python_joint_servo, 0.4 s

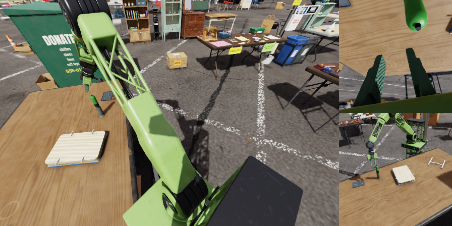R joints 4 42 90 38 36 85, 1004 26 237, 31 34 -89, -87 48 -12, 36. Torso joints 626. Base. Camera -2 138 790, 51 -49 -71, -70 -72 0
arm.servo_j([0.065, 0.737, 1.571, 0.667, 0.626, 1.480])
arm.gripper.move(0.036)
torso.move(0.626)
base.move(0.000, 0.000, 0.000)

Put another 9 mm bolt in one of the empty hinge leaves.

arm.servo_j([0.139, 0.843, 1.485, 1.036, 0.637, 1.222])
